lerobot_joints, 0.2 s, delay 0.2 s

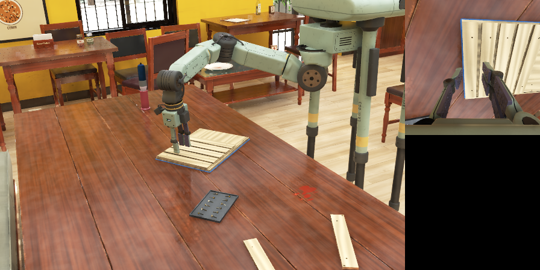R joints 41 108 -100 85 -70 89 95, 777 -13 73, -10 -7 -99, -81 -57 12, 41. Torso joints 591. Base. Camera 1222 1292 690, -35 -85 -39, -92 40 -5
{"j1.pos": 41.4, "j2.pos": 108.1, "j3.pos": -100.2, "j4.pos": 84.8, "j5.pos": -70.2, "j6.pos": 89.2, "j7.pos": 95.1, "grip.pos": 34, "t1.pos": 591.3, "forward.pos": 0.0, "left.pos": 0.0, "turn_left.pos": 0.0}

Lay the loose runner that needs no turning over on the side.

{"j1.pos": 41.3, "j2.pos": 108.1, "j3.pos": -100.2, "j4.pos": 84.8, "j5.pos": -70.2, "j6.pos": 89.2, "j7.pos": 95.2, "grip.pos": 34, "t1.pos": 591.3, "forward.pos": 0.0, "left.pos": 26.9, "turn_left.pos": 0.0}
